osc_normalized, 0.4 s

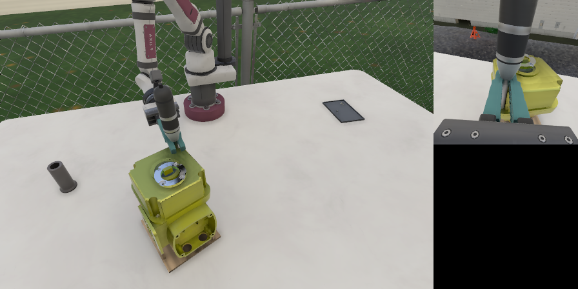R 445 -133 206, 96 19 -22, 20 -98 -2, 10. Camera 866 -125 561, -74 15 -65, 22 97 -4

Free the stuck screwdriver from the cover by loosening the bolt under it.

[0.000, 0.000, 0.000, 0.000, 0.000, 0.000, 0.99]
